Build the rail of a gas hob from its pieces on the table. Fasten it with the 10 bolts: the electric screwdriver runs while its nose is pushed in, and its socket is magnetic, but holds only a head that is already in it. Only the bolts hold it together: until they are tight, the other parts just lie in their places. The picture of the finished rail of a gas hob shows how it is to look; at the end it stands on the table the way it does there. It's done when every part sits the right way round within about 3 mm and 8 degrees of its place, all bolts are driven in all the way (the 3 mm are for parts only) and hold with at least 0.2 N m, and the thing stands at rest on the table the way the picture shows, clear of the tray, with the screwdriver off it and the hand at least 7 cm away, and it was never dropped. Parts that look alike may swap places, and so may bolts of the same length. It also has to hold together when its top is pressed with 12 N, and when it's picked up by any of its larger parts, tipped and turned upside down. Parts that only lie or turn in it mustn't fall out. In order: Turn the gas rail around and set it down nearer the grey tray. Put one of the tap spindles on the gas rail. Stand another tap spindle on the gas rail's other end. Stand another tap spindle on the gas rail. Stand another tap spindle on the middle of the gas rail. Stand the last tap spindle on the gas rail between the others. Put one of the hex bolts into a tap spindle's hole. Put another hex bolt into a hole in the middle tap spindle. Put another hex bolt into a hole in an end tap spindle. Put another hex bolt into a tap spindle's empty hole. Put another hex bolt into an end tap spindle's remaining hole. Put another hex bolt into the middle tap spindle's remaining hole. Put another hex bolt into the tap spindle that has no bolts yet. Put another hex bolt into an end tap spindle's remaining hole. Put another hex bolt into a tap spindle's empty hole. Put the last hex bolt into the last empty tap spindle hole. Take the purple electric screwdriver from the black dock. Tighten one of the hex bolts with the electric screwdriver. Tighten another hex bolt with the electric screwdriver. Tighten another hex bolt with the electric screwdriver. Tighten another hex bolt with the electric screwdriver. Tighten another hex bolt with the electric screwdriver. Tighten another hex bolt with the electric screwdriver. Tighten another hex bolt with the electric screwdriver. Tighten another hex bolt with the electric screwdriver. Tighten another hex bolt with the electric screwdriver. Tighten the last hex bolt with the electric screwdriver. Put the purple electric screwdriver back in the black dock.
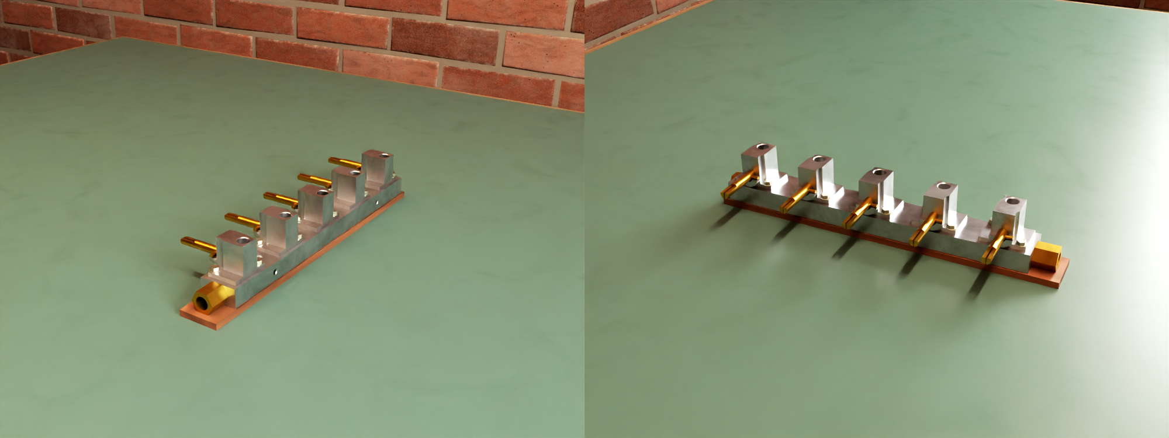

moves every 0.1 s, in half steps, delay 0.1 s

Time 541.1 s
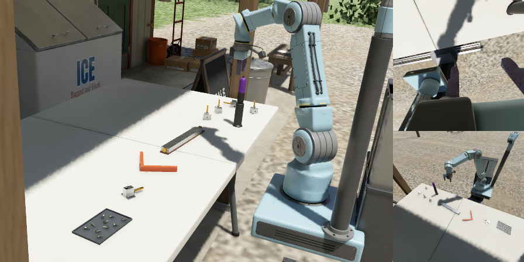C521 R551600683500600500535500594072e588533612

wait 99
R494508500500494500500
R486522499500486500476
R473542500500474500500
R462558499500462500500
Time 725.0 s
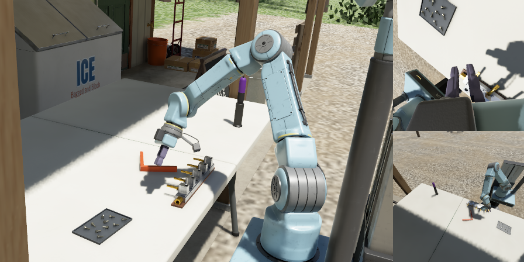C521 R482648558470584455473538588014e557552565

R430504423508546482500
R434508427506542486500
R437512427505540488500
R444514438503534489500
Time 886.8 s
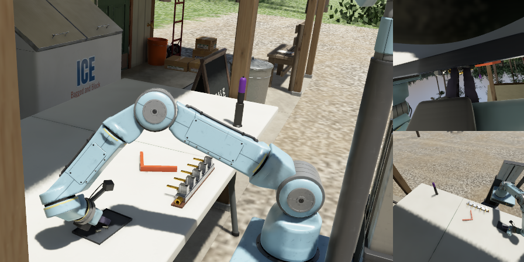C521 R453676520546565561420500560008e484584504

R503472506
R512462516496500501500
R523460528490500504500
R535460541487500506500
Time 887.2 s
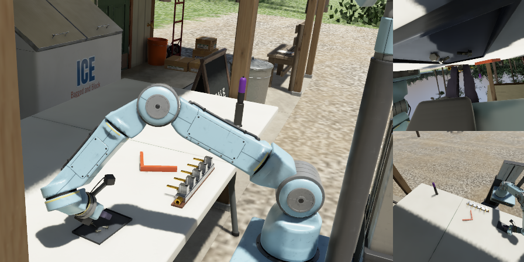C521 R454671521546565560420500560008e486579505

R540460550484498506500e549438561
R544460555483498508500
R547462558483500508500
R549466561480500510500
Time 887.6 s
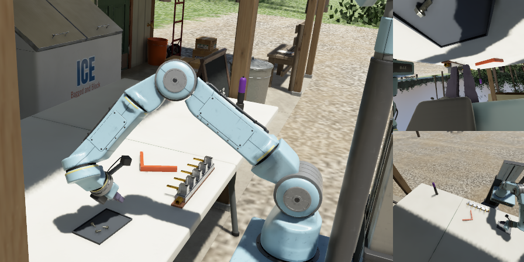C521 R463661533541575552419503559008e500563520

R550472568477498510500
R556480574474496513500
R558486577471496515500
R558492577468498515500e590468573
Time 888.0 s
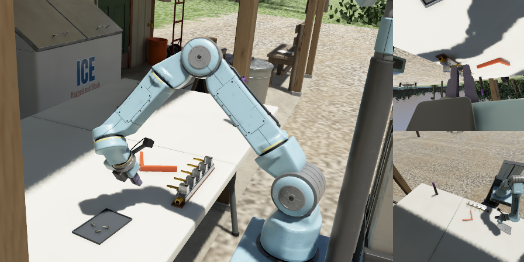C521 R473656546534585540418506557008e512554530

R557496578468498515500
R558498580467496517500
R561498577468496518500
R561498577468496518500
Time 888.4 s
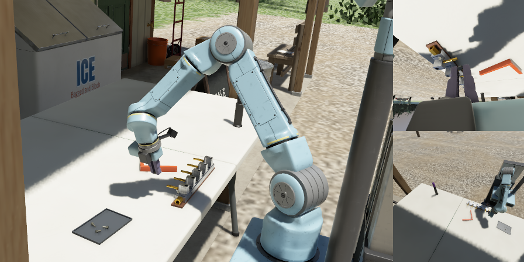C521 R487655565521596516415510552008e536548549

R558498577468496518500e597510575
R558500577468496518500
R561502577468496518500
R561504577469496520500
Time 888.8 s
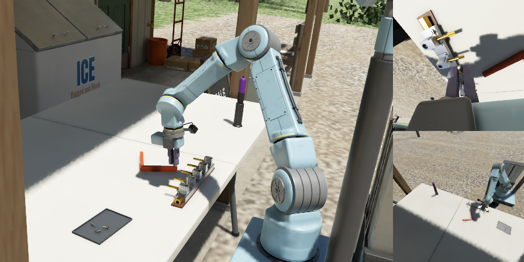C521 R498654580509600496412510547008e551550561

R561504580469496520500
R561506580471496518500
R560510578472496517500
R560512575474496516500
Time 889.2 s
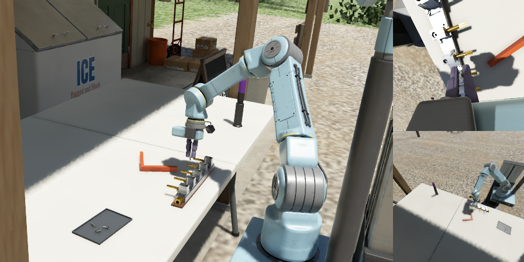C521 R511655597495596474410507543008e570560574

R558512574478496514500
R553514568482498513500
R549516563482498513500
R545520556482498510500
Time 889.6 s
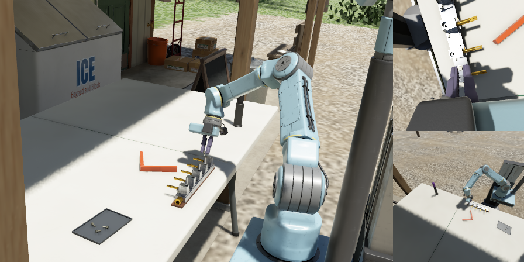C521 R524658613485589458408504540008e582573584

R536522546485498508500
R521526527493498504500
R507528507497500503500
R497526497e507520507
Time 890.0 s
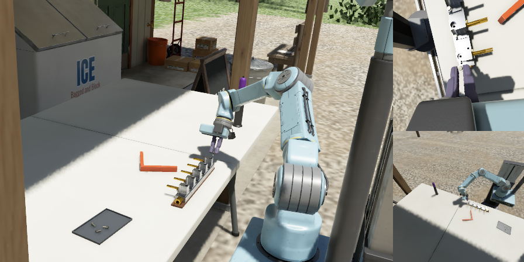C521 R532662623480583449408502538008e585584589

R499522496
R499516496
R497510497
R499506499
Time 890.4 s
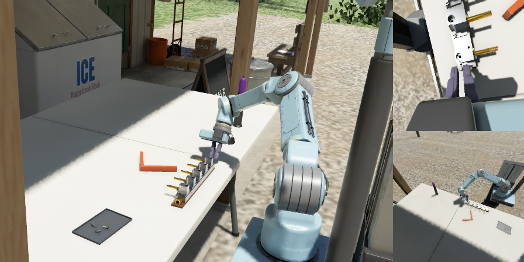C521 R531667622480583448408501538008e586587591

hold
hold
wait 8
R500502500
R499504499
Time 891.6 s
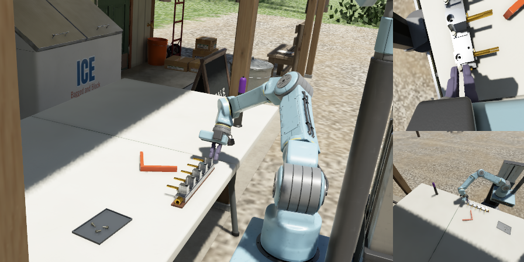C521 R531668622480583448408501538008e586588591

R500508497
R500508497
R500506500
hold
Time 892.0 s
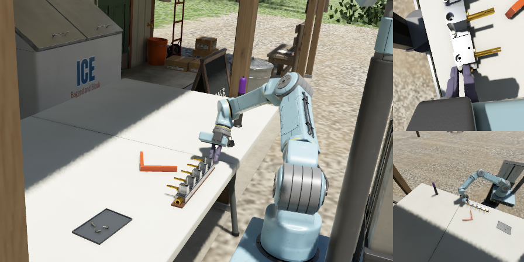C521 R531669621480583448408501538008e586588591

hold
hold
hold
hold
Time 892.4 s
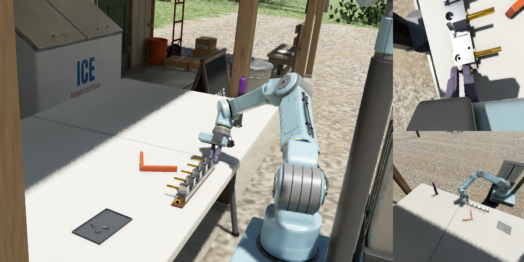C521 R531669621480583448408501538008e586589591

hold
hold
hold
hold
hold
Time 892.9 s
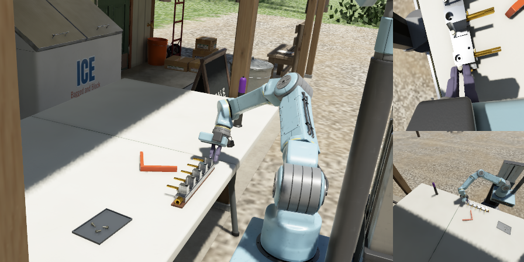C521 R531669621480583448408501538008e586589591

R500502500504500499500
R500506497514500498500
R500506497519500497500
hold
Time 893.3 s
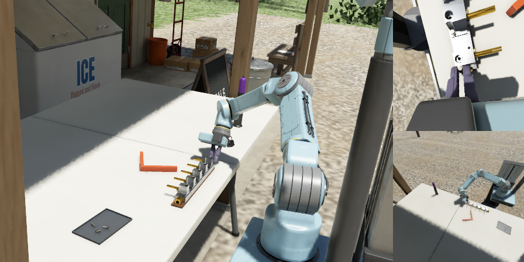C521 R531670621481586452408500538008e586587590

hold
hold
R500500500500500500514
hold
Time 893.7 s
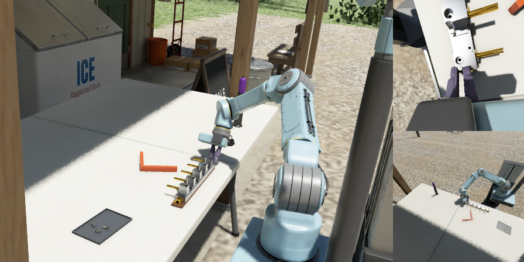C521 R531670621481588456408499538008e586585589

R500500500500500500506
hold
hold
hold
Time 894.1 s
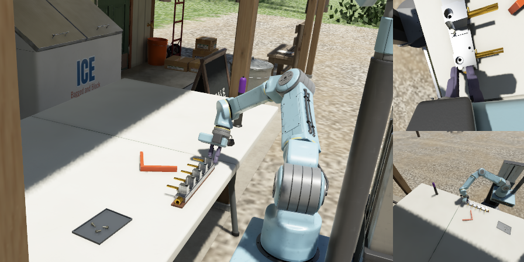C521 R531670621481588456408499538015e586585589

hold
R501500499
R504500499
hold
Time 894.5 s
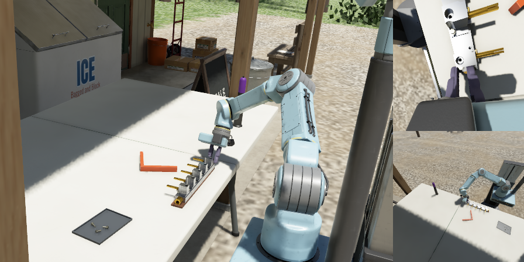C521 R531670621481588456408500538015e587585589

hold
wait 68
R499496501
R503484506
R504472510
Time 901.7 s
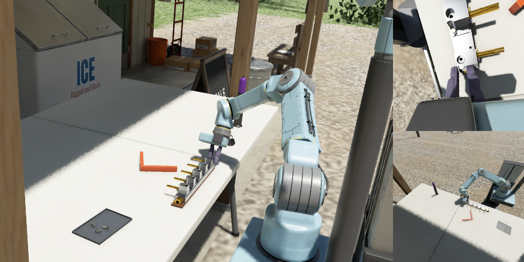C521 R531670621481588456408500538015e587585589

R504464510501500499500
R498466504
R488474487504502496500
R476486470507502493500
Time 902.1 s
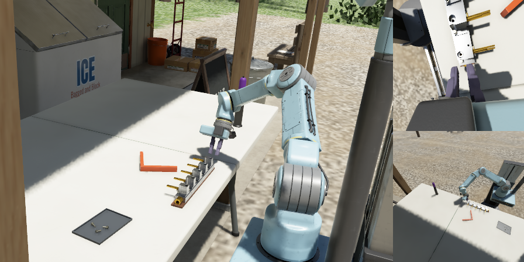C521 R532663622482589457408500539014e586581588

R467488457507502493500
R466490453509502492500
R464490449510502491500
R460488444512502489500
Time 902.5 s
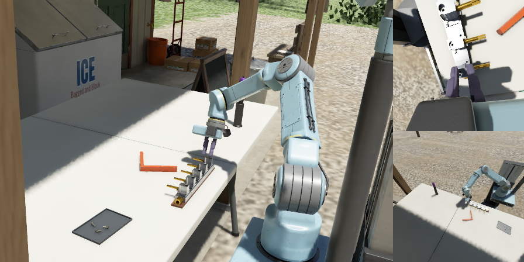C521 R525660613487592464408503540014e583573584

R457488437512504489500e468454470
R454488431515506487500
R450490427518506487500
R445492423519504485500
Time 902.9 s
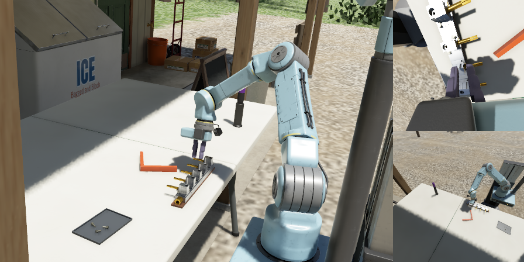C521 R514658597495597475411507544015e572560574

R443496422522504483500
R441496419524506481500
R441498419525508483500
R440500422525508483500
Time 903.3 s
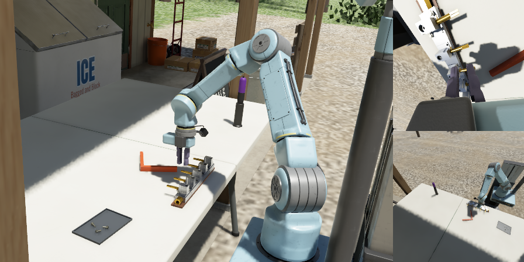C521 R501657580508599492414510550015e553551562

R441500419525506483500e411486440
R442498418525506483500
R445498418525506483500
R441498416526506482500
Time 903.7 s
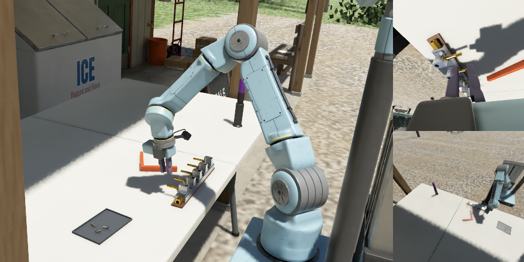C521 R490657564519598508417512555014e539549552

R438498413528508483500
R439500415526506484500
R441504419526506484500
R441508419525506486500e418538439
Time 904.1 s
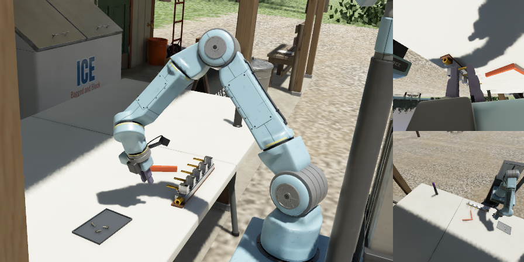C521 R477657546532591526422510561014e520551537

R441514419523504487500
R442518420523504487500
R443522425522504488500
R446522428519504491500
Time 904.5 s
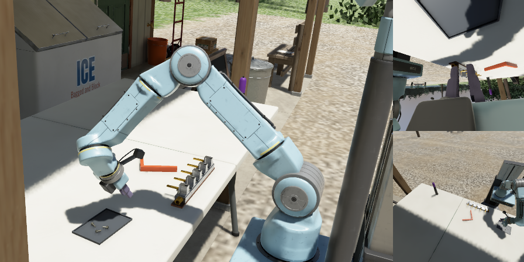C521 R465660528541582540425506566014e503560523

R448526431517502492500
R454528434515502492500
R461528441513502494500
R470524454512502495500e467552457
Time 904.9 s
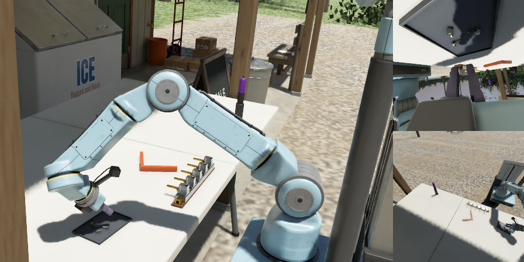C521 R453666512548573549427502568015e488575505

R479524468507500496500
R487522482503500497500
R493520493501500499500
R499518499
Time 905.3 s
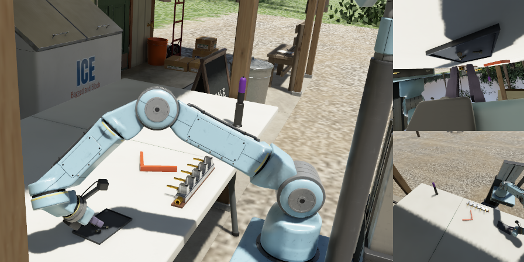C521 R450671507549570552427501569014e484583500

R500512500
R500508500
hold
R500502500
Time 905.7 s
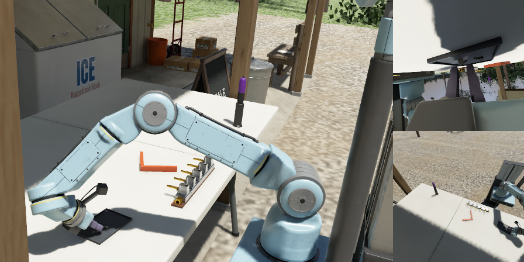C521 R450673507549570552427501568014e483584500

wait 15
R500506500500498500500
R501514501500496500500
R500514500
R499510501
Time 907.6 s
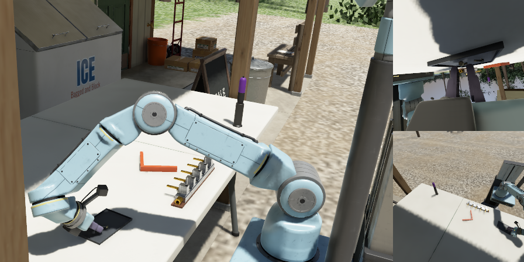C521 R450674507549570553426501567014e483585500

hold
hold
R500500500500500500486
hold
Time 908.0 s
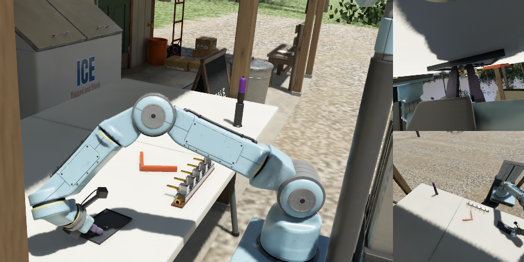C521 R450676508548570553426501567014e483585500

hold
hold
hold
hold
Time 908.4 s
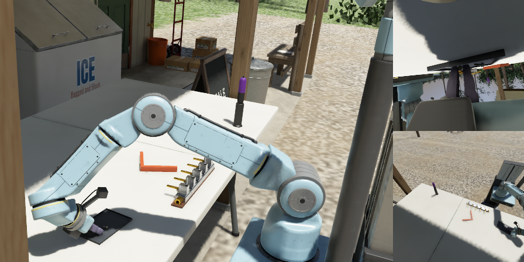C521 R450676508548570553426501567008e483585500

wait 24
R499496501
R501480504501500501500
R507464510503504503500
R519456524508510509500
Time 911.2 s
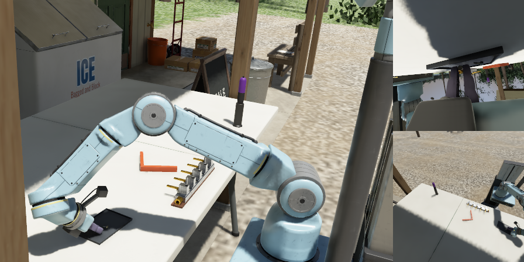C521 R450674508548570553426500567008e483584500

R530458540513516515500
R538456552516522521500
R542458559516526523500
R545462565518528526500e542444540
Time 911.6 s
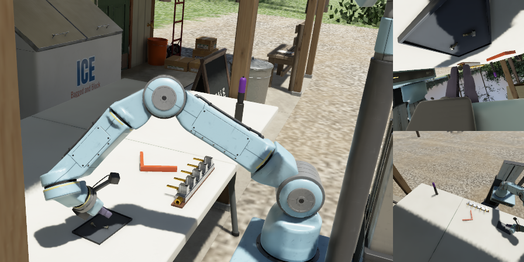C521 R457663517546571554437484576008e492570506

R546468569521532529500
R544474570522534531500
R544478570522536531500
R542486567522536534500
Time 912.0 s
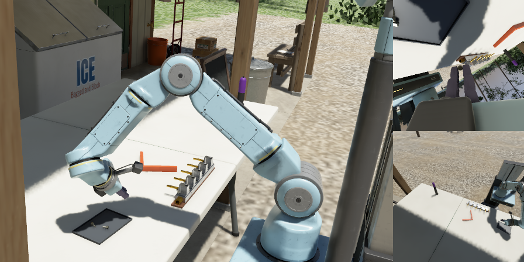C521 R466657532543572554463460584008e501559513

R542490565524538535500
R542494562524538535500
R541496560521538535500
R541498563521540535500
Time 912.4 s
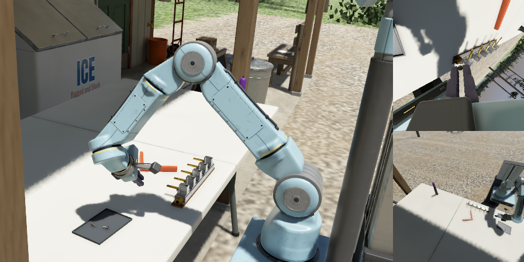C521 R475655545540574555495442581008e506555517

R541500563521540535500e528482528
R541500563521540535500
R541496560521540535500
R542496559519540536500
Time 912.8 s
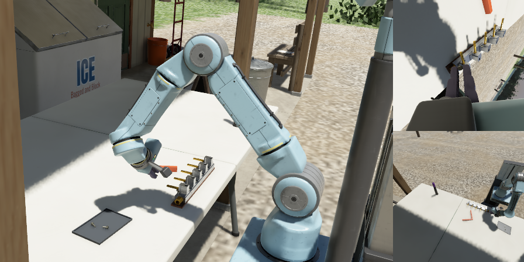C521 R483655559536575555534435567008e512551522

R544500560519540536500
R544502560519542536500
R544502560518542535500
R543502563516540536500
